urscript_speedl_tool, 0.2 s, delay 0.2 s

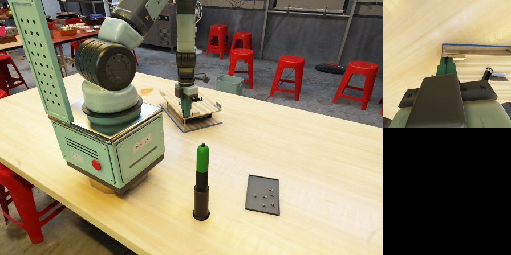R -26 495 946, -2 100 -6, -61 4 79, 5. Camera 579, 0 51 86, 100 1 0

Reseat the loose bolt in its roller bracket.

speedl(in_tool([0.000, -0.002, 0.005, -0.02, -0.03, 0.51]), a=5)
rq_move(255)
